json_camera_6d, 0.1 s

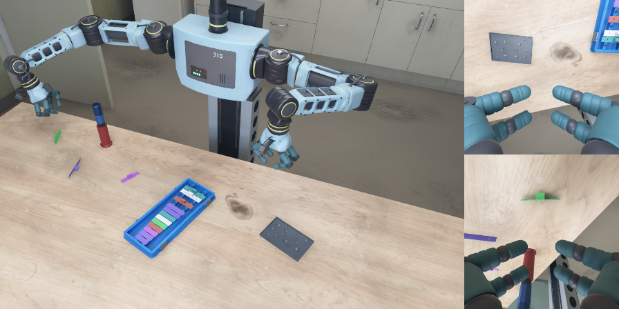R -691 -163 1441, 32 69 65, -6 -67 74, 30, tips 19 -23 109, 19 23 109, -19 23 109, -19 -23 109. L 122 29 1103, -3 74 67, -82 -41 41, 23, tips 19 20 109, 19 -20 109, -19 -20 109, -19 20 109. Base. Camera 987, 3 -74 -67
{"right": {"position": [-0.691, -0.163, 1.441], "rotation": [-0.944, 0.281, 0.174, -0.062, -0.666, 0.743], "gripper": 0.030, "thumb": [0.019, -0.023, 0.109], "index": [0.019, 0.023, 0.109], "middle": [-0.019, 0.023, 0.109], "ring": [-0.019, -0.023, 0.109]}, "left": {"position": [0.122, 0.029, 1.103], "rotation": [-0.577, 0.532, -0.620, -0.816, -0.406, 0.411], "gripper": 0.023, "thumb": [0.019, 0.020, 0.109], "index": [0.019, -0.020, 0.109], "middle": [-0.019, -0.020, 0.109], "ring": [-0.019, 0.020, 0.109]}, "base": [0.000, 0.000, 0.000]}

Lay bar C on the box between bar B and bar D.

{"right": {"position": [-0.693, -0.129, 1.472], "rotation": [-0.947, 0.275, 0.167, -0.062, -0.665, 0.745], "gripper": 0.030, "thumb": [0.019, -0.023, 0.109], "index": [0.019, 0.022, 0.109], "middle": [-0.019, 0.023, 0.109], "ring": [-0.019, -0.023, 0.109]}, "left": {"position": [0.123, 0.029, 1.103], "rotation": [-0.577, 0.534, -0.618, -0.816, -0.404, 0.413], "gripper": 0.023, "thumb": [0.019, 0.019, 0.109], "index": [0.019, -0.019, 0.109], "middle": [-0.019, -0.020, 0.109], "ring": [-0.019, 0.019, 0.109]}, "base": [0.000, 0.000, 0.000]}
